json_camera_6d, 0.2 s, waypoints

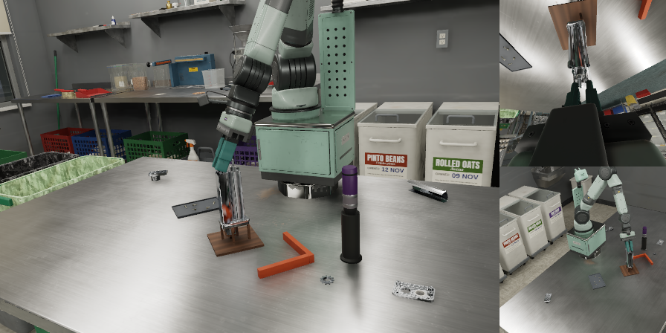R -70 -4 966, -34 93 13, 34 25 -91, 15. Camera 480, -9 -95 -29
{"arm": {"position": [-0.070, -0.004, 0.966], "rotation": [0.878, 0.261, 0.400, 0.340, 0.247, -0.907], "gripper": 0.015}}

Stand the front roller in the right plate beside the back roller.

{"arm": {"position": [-0.070, -0.003, 0.966], "rotation": [0.878, 0.261, 0.400, 0.340, 0.247, -0.907], "gripper": 0.030}}
